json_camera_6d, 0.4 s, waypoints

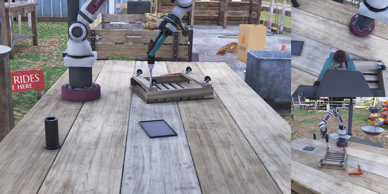R 21 -181 1552, -57 82 7, -28 -27 92, 29. Camera 475, 2 -96 -28
{"arm": {"position": [0.021, -0.181, 1.552], "rotation": [-0.772, -0.505, -0.385, -0.280, -0.273, 0.920], "gripper": 0.029}}

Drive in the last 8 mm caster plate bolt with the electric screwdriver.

{"arm": {"position": [0.020, -0.177, 1.553], "rotation": [-0.772, -0.504, -0.388, -0.281, -0.278, 0.919], "gripper": 0.000}}
